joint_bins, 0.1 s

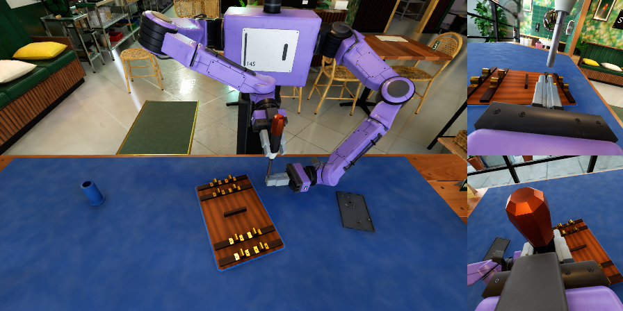R joints 105 20 63 121 1 85 -95, 516 28 231, 84 22 -49, 26 -97 1, 35. L joints 68 41 63 85 58 -53 35, 502 33 86, 26 -97 0, -97 -26 0, 3. Torso joints 761. Base. Camera 989 -58 634, -74 -5 -68, -9 100 2

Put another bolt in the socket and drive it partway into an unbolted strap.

128 128 128 128 128 128 128 71 128 127 128 127 128 128 129 15 128 128 128 128
